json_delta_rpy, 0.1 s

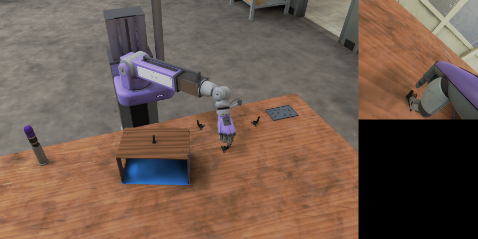R 662 319 47, 0 0 -100, 99 -12 0, 9, tips 15 28 122, 15 67 123, 6 37 87, -9 31 78, -18 32 70. Base. Camera 1567 -168 1031, -74 20 -64, 29 96 -3

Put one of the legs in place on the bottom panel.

{"arm": {"position": {"x": 0.0, "y": -0.5, "z": -1.4}}}
